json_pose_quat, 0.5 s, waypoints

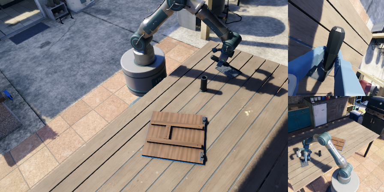R 501 263 843, -37 32 -87, -21 89 41, 29. Base. Camera 1053 -800 1770, -57 40 -72, 69 71 -15
{"arm": {"position": [0.501, 0.263, 0.843], "rotation": [0.163, 0.142, -0.957, -0.192], "gripper": 0.029}, "base": [0.000, 0.000, 0.000]}

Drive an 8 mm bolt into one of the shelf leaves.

{"arm": {"position": [0.503, 0.262, 0.845], "rotation": [0.174, 0.107, -0.947, -0.249], "gripper": 0.000}}
